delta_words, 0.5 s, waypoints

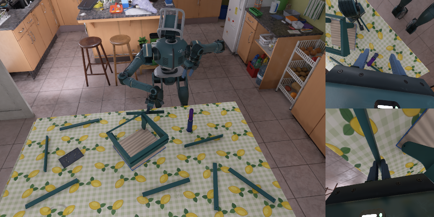R -141 1195 1202, -33 94 -13, -7 -16 -99, 10. L 156 880 1245, -27 96 0, 77 22 60, 59. Base. Camera 1283, -1 70 72, 100 2 0

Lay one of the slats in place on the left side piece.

R right 57 up 91 away 12 tipnear 16 cw 25 tipright 18 close 9 L left 33 up 4 near 16 tipaway 18 ccw 27 tipleft 25 close 14
